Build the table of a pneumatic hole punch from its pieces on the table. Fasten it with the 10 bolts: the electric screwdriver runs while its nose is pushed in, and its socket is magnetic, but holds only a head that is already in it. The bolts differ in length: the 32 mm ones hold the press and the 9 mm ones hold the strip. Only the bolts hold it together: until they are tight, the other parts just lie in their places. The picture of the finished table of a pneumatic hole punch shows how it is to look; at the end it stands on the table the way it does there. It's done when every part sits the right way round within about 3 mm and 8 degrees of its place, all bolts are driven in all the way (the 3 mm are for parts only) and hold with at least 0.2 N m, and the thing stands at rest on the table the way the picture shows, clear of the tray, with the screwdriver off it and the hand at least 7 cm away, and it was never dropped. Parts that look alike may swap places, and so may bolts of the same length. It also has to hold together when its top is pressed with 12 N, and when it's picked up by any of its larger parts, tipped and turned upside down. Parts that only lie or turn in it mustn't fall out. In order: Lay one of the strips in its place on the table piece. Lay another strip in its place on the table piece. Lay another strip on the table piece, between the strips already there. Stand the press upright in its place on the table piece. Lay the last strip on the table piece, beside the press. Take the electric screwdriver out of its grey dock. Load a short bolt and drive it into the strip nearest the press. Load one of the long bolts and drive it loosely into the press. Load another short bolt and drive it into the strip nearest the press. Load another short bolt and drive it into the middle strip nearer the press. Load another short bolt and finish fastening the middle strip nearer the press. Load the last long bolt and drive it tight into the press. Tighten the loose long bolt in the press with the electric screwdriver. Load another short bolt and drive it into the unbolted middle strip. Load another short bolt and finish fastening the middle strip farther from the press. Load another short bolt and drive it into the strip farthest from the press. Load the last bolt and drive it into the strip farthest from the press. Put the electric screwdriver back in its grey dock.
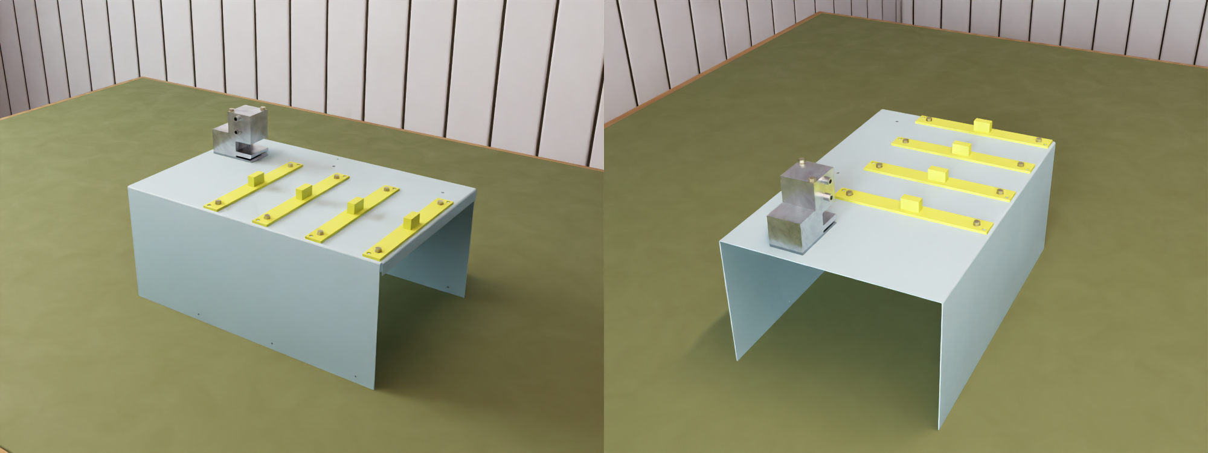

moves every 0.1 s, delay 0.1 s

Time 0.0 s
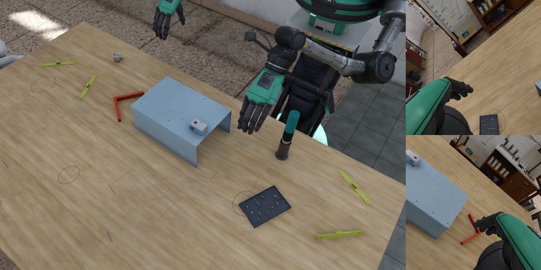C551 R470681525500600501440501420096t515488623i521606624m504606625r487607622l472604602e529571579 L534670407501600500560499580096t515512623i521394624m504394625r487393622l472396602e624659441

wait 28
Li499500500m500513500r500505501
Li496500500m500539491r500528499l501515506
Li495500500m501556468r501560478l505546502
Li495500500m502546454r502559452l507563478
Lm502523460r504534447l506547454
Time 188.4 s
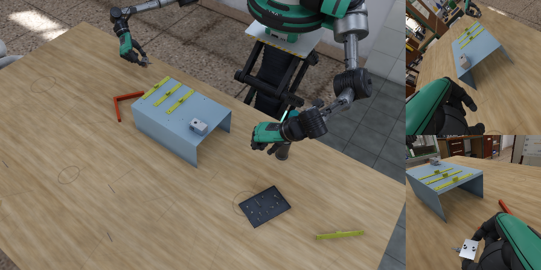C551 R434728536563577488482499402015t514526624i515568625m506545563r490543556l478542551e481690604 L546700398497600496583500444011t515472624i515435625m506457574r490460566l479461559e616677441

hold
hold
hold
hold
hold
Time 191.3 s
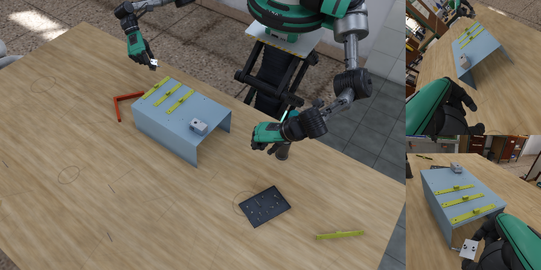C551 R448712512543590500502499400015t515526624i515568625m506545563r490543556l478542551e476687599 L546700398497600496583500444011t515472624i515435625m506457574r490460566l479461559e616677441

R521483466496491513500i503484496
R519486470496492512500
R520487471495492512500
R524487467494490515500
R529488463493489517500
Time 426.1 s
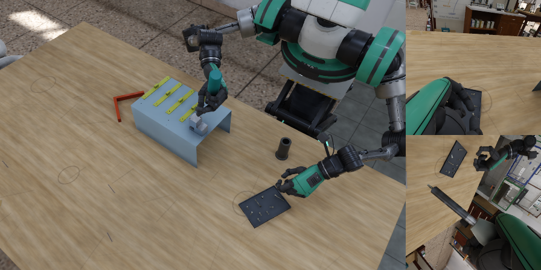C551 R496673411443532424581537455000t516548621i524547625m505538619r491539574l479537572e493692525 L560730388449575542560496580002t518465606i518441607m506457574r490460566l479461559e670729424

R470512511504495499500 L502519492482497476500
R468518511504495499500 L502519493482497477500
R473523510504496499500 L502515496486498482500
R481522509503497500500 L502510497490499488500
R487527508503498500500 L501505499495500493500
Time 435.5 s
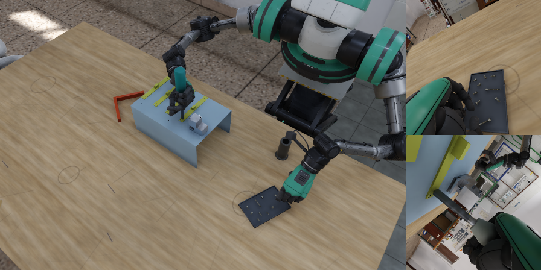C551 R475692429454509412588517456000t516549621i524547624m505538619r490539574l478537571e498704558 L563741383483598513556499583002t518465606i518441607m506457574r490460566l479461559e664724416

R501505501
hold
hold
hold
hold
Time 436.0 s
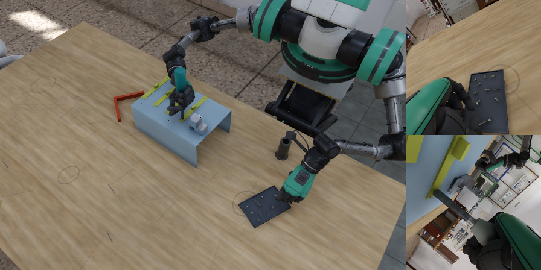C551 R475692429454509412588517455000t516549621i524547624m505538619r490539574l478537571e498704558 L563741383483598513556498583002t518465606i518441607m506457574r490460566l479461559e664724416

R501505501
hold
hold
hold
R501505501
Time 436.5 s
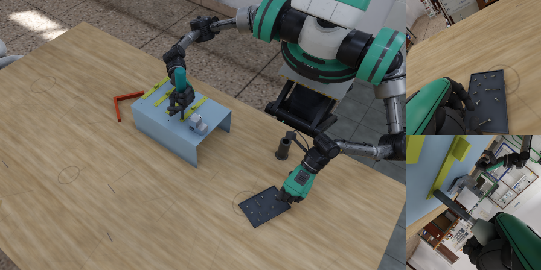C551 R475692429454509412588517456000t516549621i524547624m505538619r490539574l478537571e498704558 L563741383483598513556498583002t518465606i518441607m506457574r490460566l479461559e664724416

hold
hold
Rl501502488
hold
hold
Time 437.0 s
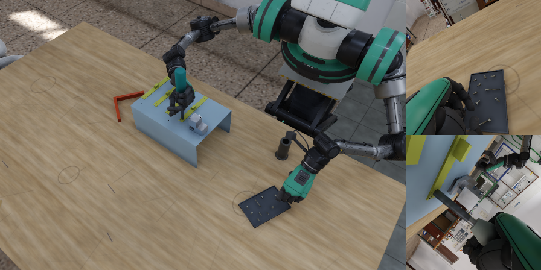C551 R475693429454509412588517456000t516549621i524547624m505538619r490539574l478537571e498704558 L563741383483598513556499583002t518465606i518441607m506457574r490460566l479461559e664724416

hold
hold
Re531569461
hold
R496505503
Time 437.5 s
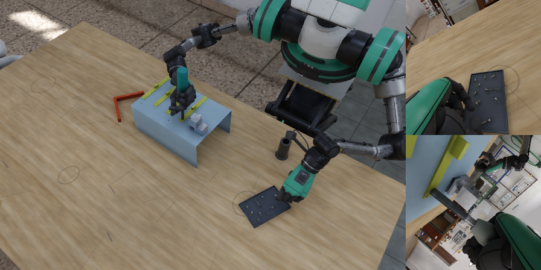C551 R476692428455508411589518457000t516548621i524547624m505538619r490539574l478537571e500710554 L563741383483598513556499583002t518465606i518441607m506457574r490460566l479461559e664724416

R498498501
R500494502
R500492502
R501488502
R501486502
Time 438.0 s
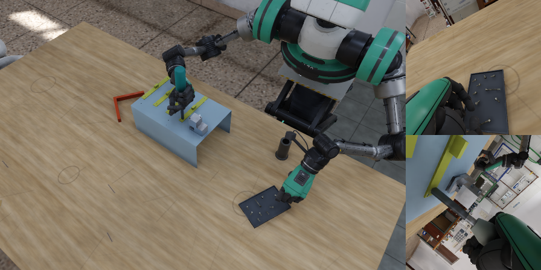C551 R475691429454509412588517456000t516549621i524547625m505538619r490539574l478537571e505720547 L562741383483598513556498583002t518465606i518441607m506457574r490460566l479461559e664724416

R501492501
hold
hold
L500500500
hold
hold
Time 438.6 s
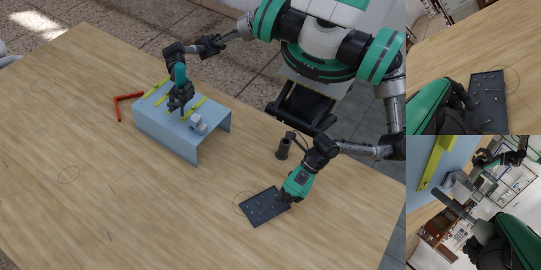C551 R475688429454509412588517456000t516549621i524547625m505538619r490539574l478537571e504719547 L562741383483598513556498583002t518465606i518441607m506457574r490460566l479461559e664724416

R501499500
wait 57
L500501500
L499505501500501500500
L498511502500502500500
L496518503500504501500
L496521503500504501500
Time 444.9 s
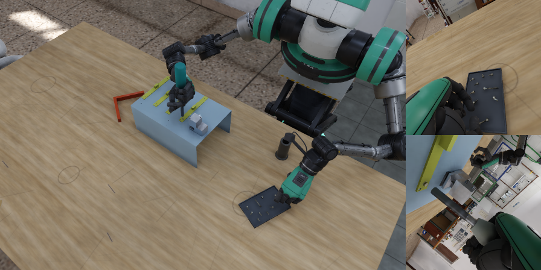C551 R475688429454509412588517456000t516549621i524547624m505538619r490539574l478537571e504719547 L562743383483598513557498582002t518465606i518441607m506457574r490460566l479461559e664724417

L497517502499503500500
L499511501
L500506501
hold
L500499500
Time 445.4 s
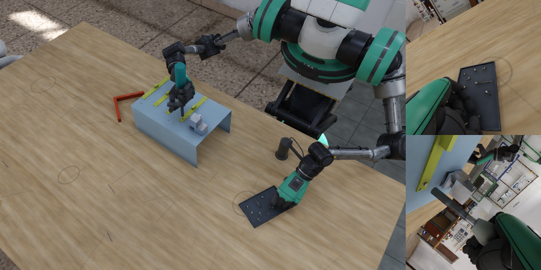C551 R475688429454509412588517456000t516549621i524547624m505538619r490539574l478537571e504719547 L560751384484598513561499580002t518465606i518441607m506457574r490460566l479461559e664726419

hold
Rt514528482
hold
L501501500
L501502500
L501503500
L501503500
L501504500
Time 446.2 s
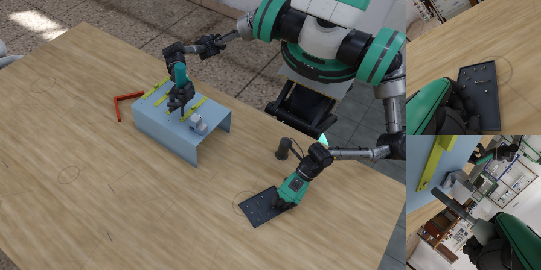C551 R475688429454509412588517456000t516549621i524547624m505538619r490539574l478537571e504719547 L561752384484598513561499580002t518465606i518441607m506457574r490460566l479461559e664727419

L501503500
L501499500
Lt499501501
Lt499502502
Lt499501501
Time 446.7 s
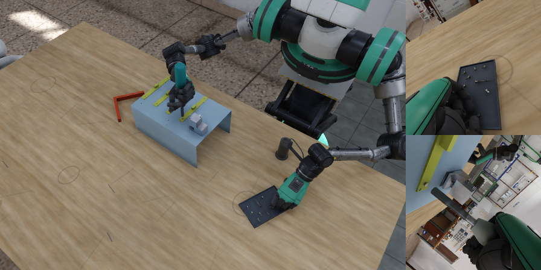C551 R475688429454509412588517456000t516549621i524547624m505538619r490539574l478537571e504719547 L561752384484598513561499580001t518465606i518441607m506457574r490460566l479461559e665727419

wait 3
L501500501
L501502501
L501503501
L500504500t500502501
L500503499
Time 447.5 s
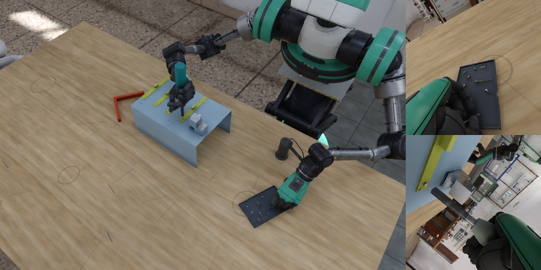C551 R475688429454509412588517456000t516549621i524547624m505538619r490539574l478537571e504719547 L561752384484598513560499580001t518465606i518441607m506457574r490460566l479461559e665727419

L499503498
L499503498t499502502
hold
hold
Lt499498501i500503500
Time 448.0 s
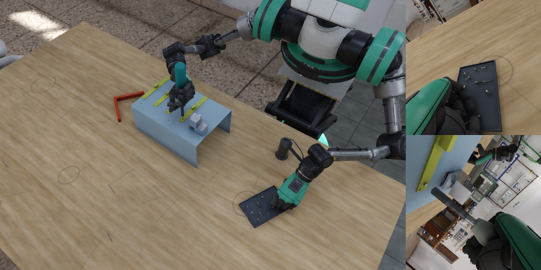C551 R475688429454509412588517456000t516549621i524547624m505538619r490539574l478537571e504719547 L560753383484598513561499580002t518466606i518441607m506457574r490460566l479461559e664727419

Lt499496501i500504501
Lt500496500i501504500
Lt500497500i501505500
Li501505499
Li500504500
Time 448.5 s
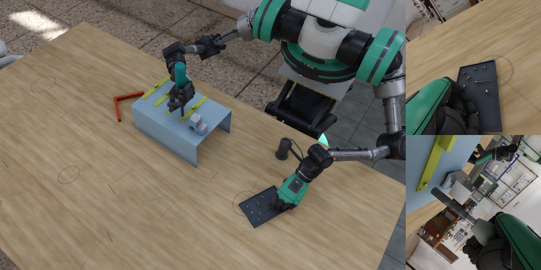C551 R475688429454509412588517456000t516549621i524547624m505538619r490539574l478537571e504719547 L560753383484598513561499580000t518462606i519445608m507457574r490460566l479461559e664727419

Lt499501501
Lt500500499i500501499
Lt500498499i501503498m500500497r500500497l500500498
hold
Lt500497499m500500497r500500497l501500497
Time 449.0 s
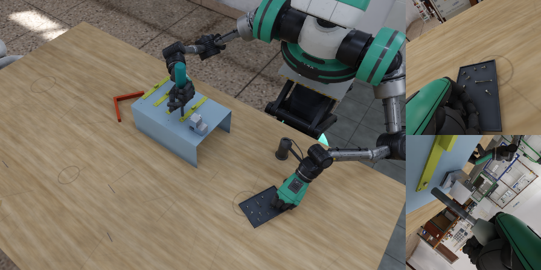C551 R475688429454509412588517456000t516549621i524547624m505538619r490539574l478537571e504719547 L560753383484598513561499580000t518461605i520448607m507457572r490460564l479461558e664727419

Li500503499m500500497r500500497
Lm500500497l501499498
Lm500500497r500500497l500500498
L500500500m500500497l500500498
L500497500501500500500m500500497r500499497l500500498
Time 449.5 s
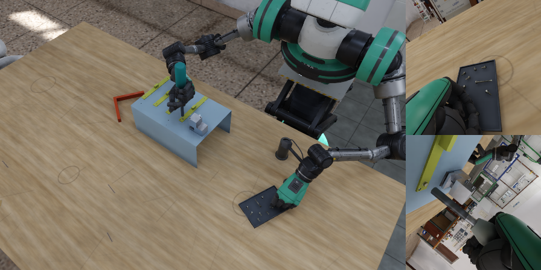C551 R475688429454509412588517456000t516549621i524547624m505538619r490539574l478537571e504719547 L560753383484598513561499580000t518461605i519449607m507457568r490460560l479460555e664727419

L500493500t500498499i500502499m500499498
L500488499l500499499
L500487499r500499500
L500488500m500500501
L500491500l500500501
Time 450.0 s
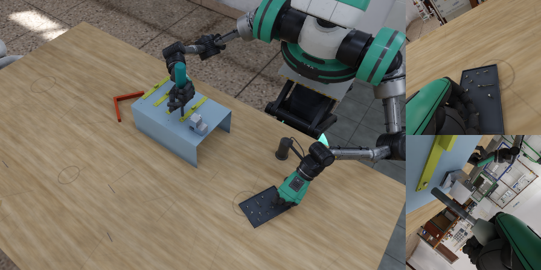C551 R475688429454509412588517456000t516549621i524547624m505538619r490539574l478537571e504719547 L560749383484598514561499580000t518461606i519449608m507456565r490459558l478460553e663726418

Lr500500501
hold
hold
Lm500500501
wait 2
Li500501499
hold
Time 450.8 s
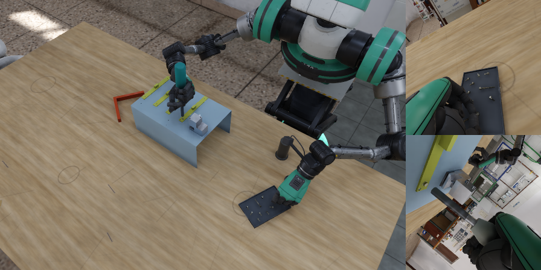C551 R475688429454509412588517456000t516549621i524547624m505538619r490539574l478537571e504719547 L560747383484598514561499580000t518461606i519449608m507456567r490458559l478460554e663725417

Lt500497499i500502499
hold
hold
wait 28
R502496500 L501498501500500501500
R506490498 L501496502502501504500
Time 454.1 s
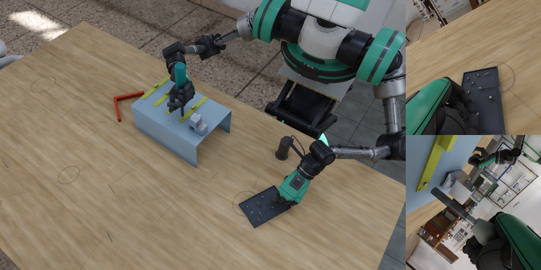C551 R475688429454509412588517456000t516549621i524547624m505538619r490539574l478537571e504719547 L560747383484598514561499580000t518461606i519448608m507456567r490458559l478460554e663725417

R512481495501502500500 L501492505504501507500
R520472490501503500500 L502486510507501511500
R525471487500504500500 L504481515510501515500
R528478485500504500500 L506477518513501519500
R529486482501504499500 L506476520514502520500
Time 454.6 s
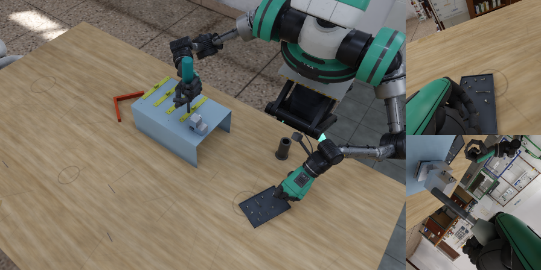C551 R482678425450509414586517452000t516549621i524547624m505538619r490539574l478537571e501715543 L560741387470592524562500579000t518461606i519448608m507456567r490458559l478460554e668726420

R532488479501505499500 L505477522514502520500
R534488479500505500500 L504477521514502520500
R534489482500504500500 L502477519514503519500
R534491483500504499500 L500476515515503519500
R537492481501505499500e509504464 L498477513515503519500
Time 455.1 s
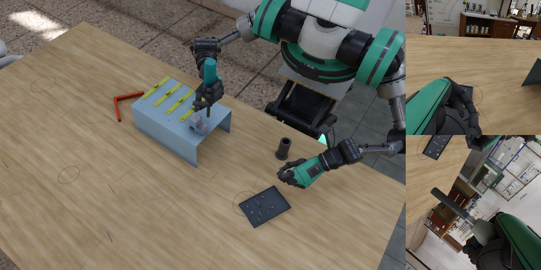C551 R497672415443509418582517445000t516549621i524547624m505538619r490539574l478537571e500713531 L562728398443568546564503577000t518461606i519448608m507456567r490458559l478460554e677730428

R539492480501505500500 L496478509516502519500
R538492481500505500500 L494478505516502519500
R536492483500505500500 L491478502516502519500
R534492485500505499500 L489479500516502518500
R534491485501505499500 L486479498517502518500
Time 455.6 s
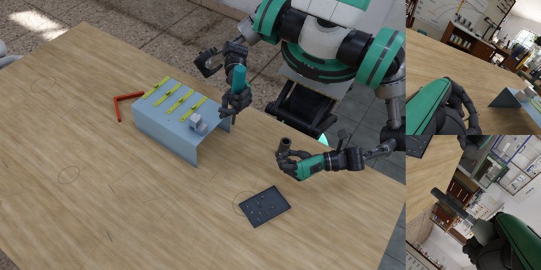C551 R514669405437509423577517439000t516549621i524547624m505538619r490539574l478537571e505714513 L559716403429535561566503575000t518461606i519448608m507456567r490458559l478460554e674737435

R535492483501505500500 L484479497517502518500
R536492481500505500500 L484480498516502517500
R534493481500505499500e523494466 L488481500514502514500
R530494482500504499500 L492484502511501511500
R527497484501503500500e511487479 L495489503508500508500
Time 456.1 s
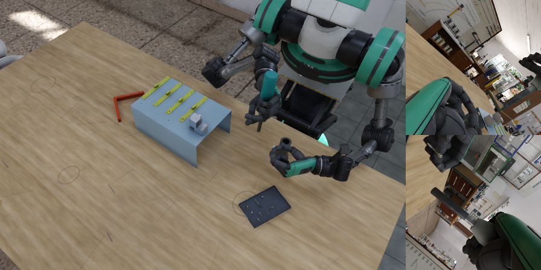C551 R533665395429509430570517431000t516549621i524547624m505538619r490539574l478537571e514710495 L551702402428490568569501573000t518461606i519448608m507456567r490458559l478460554e661742440

R521503488501503500500e500485489 L497494503505500505500
R511509494e493488499
R504512498e491495505
hold
R500501501
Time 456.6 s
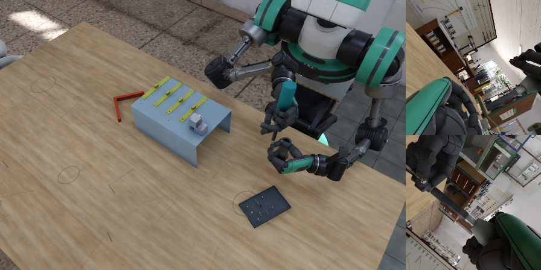C551 R541668389426509434567517428000t516549621i524547624m505538619r490539574l478537571e515705490 L550699402429478567569500573000t518461606i519448608m507456567r490458559l478460554e657744443

hold
hold
hold
hold
Li500502499
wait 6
R501499501500500499500
hold
hold
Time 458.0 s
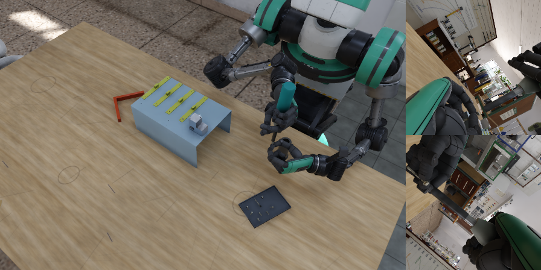C551 R541669389426509433567517428000t516549621i524547624m505538619r490539574l478537571e514705490 L550699402429478567569500573000t518461606i519448608m507456567r490458559l478460554e657744443

hold
hold
hold
hold
hold
hold
Lt501497498
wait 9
R500499500
R501499499501495500500
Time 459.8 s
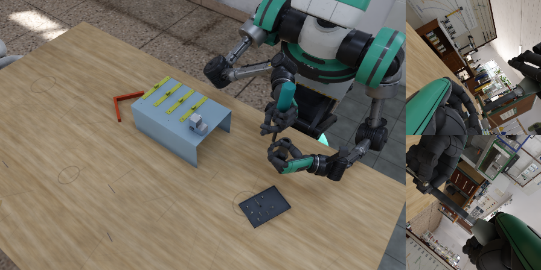C551 R541669389426509433567517428000t516549621i524547624m505538619r490539574l478537571e514705490 L550699402429478567569500573000t518461606i519448608m507456567r490458559l478460554e657744443

R504499497501489500500
R505500497500485499500
R505501497500484499500
R505501497500484499500
R506501498501484499500
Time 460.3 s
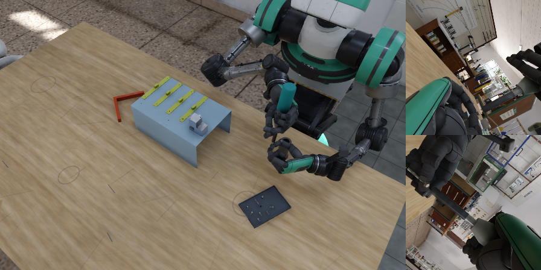C551 R543669387440509421579517441000t516549621i524547624m505538619r490539574l478537571e511705494 L550699402429478567569500573000t518461606i519448608m507456567r490458559l478460554e657744443

R506502499501484499500
R506503499500484499500
R504503500500488499500
hold
R501500501501498500500
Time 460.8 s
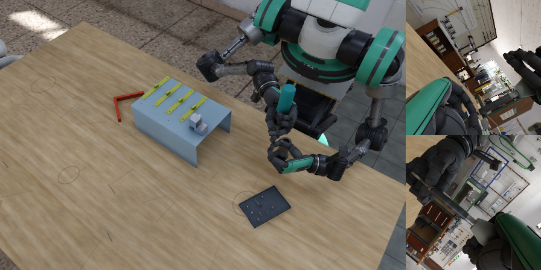C551 R547671386462509408592516464000t516549621i524547624m505538619r490539574l478537571e507705499 L550699402429478567569500573000t518461606i519448608m507456567r490458559l478460554e657744443

R501500500
R501500500
hold
R502500500501498500500
R504500500501495500500
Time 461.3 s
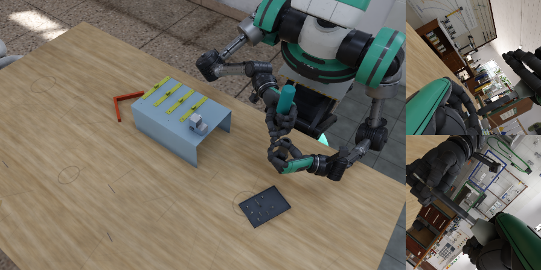C551 R547671386464510407592516466000t516549621i524547624m505538619r490539574l478537571e507705499 L550699402429478567569500573000t518461606i519448608m507456567r490458559l478460554e657744443

R502500500501500500500
R498500500501507499500 Li500501500
hold
R501500501500500499500
R502499501
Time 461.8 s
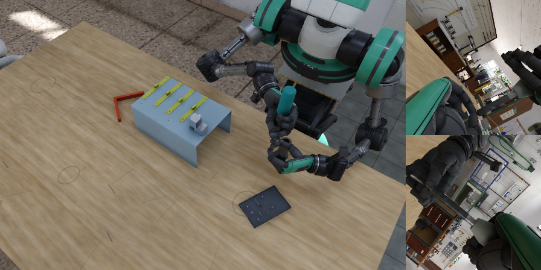C551 R547672386461511408592517463000t516549621i524547624m505538619r490539574l478537571e507705499 L550699402429478567569500573000t518461606i519448608m507456567r490458559l478460554e657744443

R501499501500498500500
R501499500
hold
hold
hold
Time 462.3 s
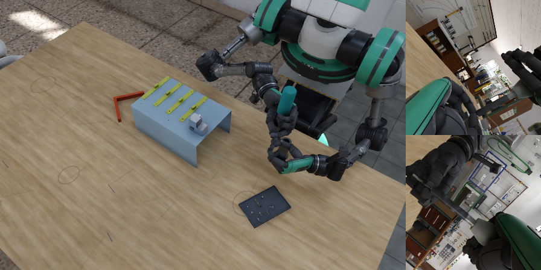C551 R548672386464510407593517466000t516549621i524547624m505537619r490539574l478537571e507705499 L550699402429478567569500573000t518461606i519448608m507456567r490458559l478460554e657744443

hold
Lt500498499
Lr500500501l501500501
L500500501m500500501
hold
L500501501
L500502501m500500501r500500501
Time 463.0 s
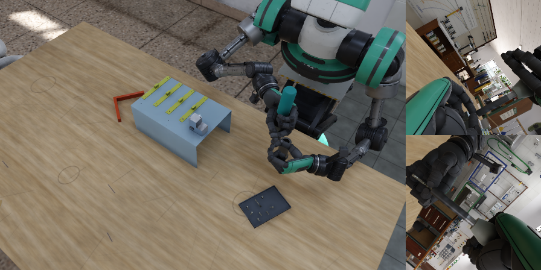C551 R548672386464510407593517466000t516549621i524547624m505537619r490539574l478537571e507705499 L550699402429478567569500573000t518461606i519448608m507456567r490458560l479460555e657744443

L499505501
L499508501
L500511501l500500501
L500512500
L500512500
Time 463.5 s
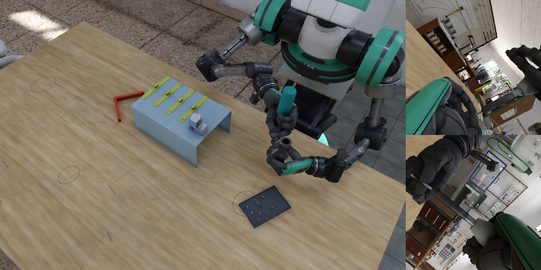C551 R548672386464510407593517466000t516549621i524547624m505538619r490539574l478537571e507705499 L550703402429479567569500573000t518461606i519448608m507456568r490459561l479460555e657745444

L500512501
L501510501
L501508501t500499500i501502499
L501504500
Li500502499
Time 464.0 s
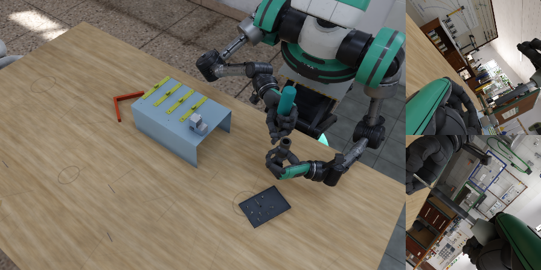C551 R548672386464510407593517466000t516549621i524547624m505538619r490539574l478537571e507705499 L550708402429478567569500573000t518460605i519449608m507456568r490458561l479460556e657746447

Lt500499500i500502499
hold
hold
hold
hold
hold
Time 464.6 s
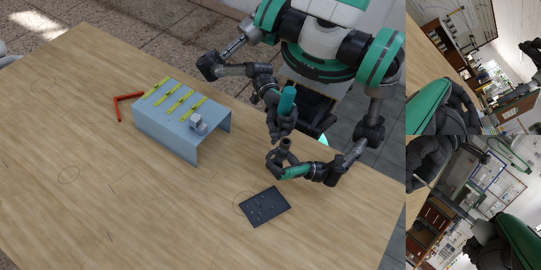C551 R548672386464510407593517466000t516549621i524547624m505538619r490539574l478537571e507705499 L550709402429478567569500573000t518460606i519449608m507456568r490458561l479460556e657746447

hold
hold
hold
Ri490475485
hold
hold
Ri490474484
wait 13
